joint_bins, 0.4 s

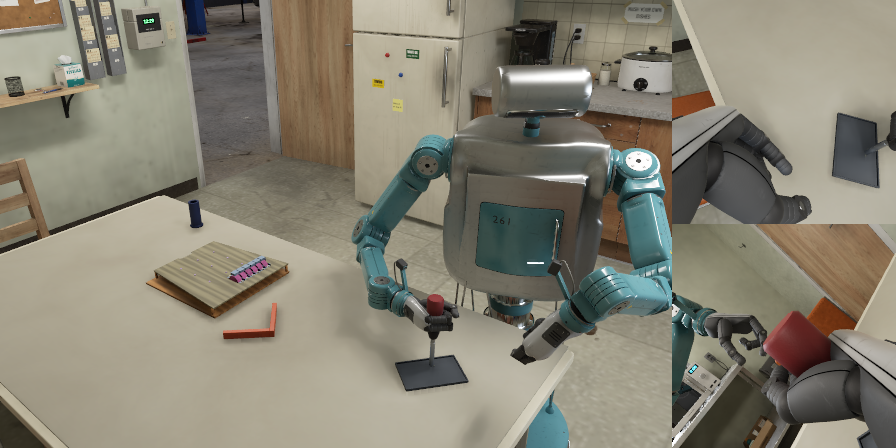R joints 1 35 -16 110 119 -39 5, 401 -97 143, -17 99 2, 98 17 -5, 0, tips 34 65 102, 20 40 66, 6 39 65. L joints 65 12 -37 75 70 -99 34, 510 35 178, -66 -34 -68, -74 44 50, 14, tips 15 -26 124, 15 -68 125, 7 -44 74. Torso joints 268. Base. Camera 1513 8 899, -85 -31 -43, -33 94 -3

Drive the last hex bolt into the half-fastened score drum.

131 129 127 125 131 120 127 0 128 128 128 128 128 128 128 128 128 128 128 128 128 128 128 128 38 128 128 128 128 128 128 128 128 128 128 128 128 128
